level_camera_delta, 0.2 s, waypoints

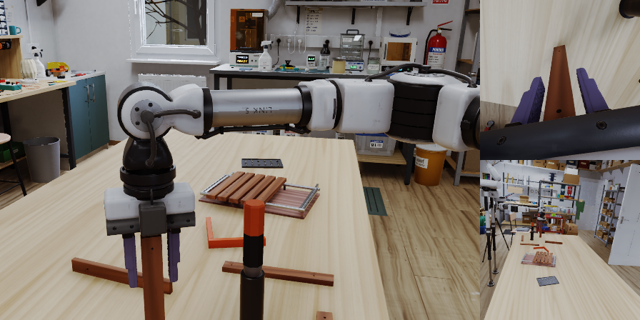R -113 328 542, 0 100 -2, 96 0 28, 42. Base. Camera 494, 0 29 96, 100 -1 0

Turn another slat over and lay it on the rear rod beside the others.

R500498497517500505500 B500500500
